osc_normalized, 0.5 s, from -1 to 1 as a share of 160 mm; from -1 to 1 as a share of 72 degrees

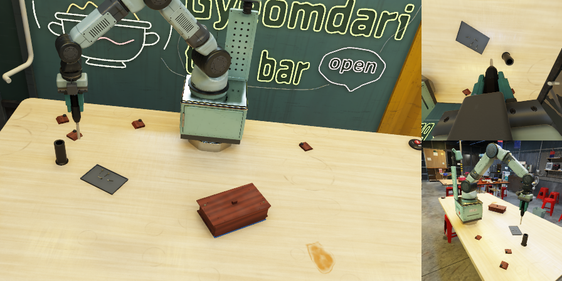R 257 -479 1032, 0 0 -100, 25 -97 0, 29. Camera 1511 -35 1917, -79 2 -61, -4 99 9

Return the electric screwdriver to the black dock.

[-0.097, -0.458, -0.219, -0.002, 0.000, -0.043, 1.00]
